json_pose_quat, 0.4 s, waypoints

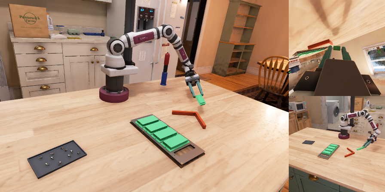R 303 370 73, 80 -40 -45, 58 72 38, 33. Camera 863 -447 431, -73 56 -39, 58 81 9
{"arm": {"position": [0.303, 0.370, 0.073], "rotation": [0.525, 0.373, 0.765, -0.006], "gripper": 0.033}}

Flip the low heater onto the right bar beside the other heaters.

{"arm": {"position": [0.293, 0.342, 0.090], "rotation": [0.493, 0.678, 0.527, 0.142], "gripper": 0.023}}
